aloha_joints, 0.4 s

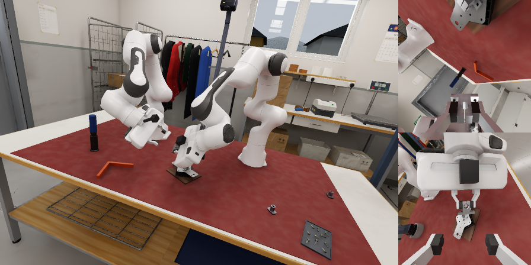R joints -25 20 44 123 54 61 -93, 537 -72 235, -29 81 -52, 87 -1 -49, 59. L joints 23 19 1 122 70 62 -92, 517 13 191, -29 -79 -55, 81 10 -57, 17. Camera 1262 304 576, -90 -25 -35, -31 94 13
[0.395, 0.335, 0.019, 2.131, 1.218, 1.084, -1.607, 0.22, -0.444, 0.345, 0.767, 2.150, 0.950, 1.056, -1.626, 0.74]

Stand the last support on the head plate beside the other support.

[0.501, 0.271, 0.006, 2.220, 1.117, 0.885, -1.057, 0.01, -0.491, 0.150, 0.704, 2.146, 0.738, 1.130, -1.530, 0.70]
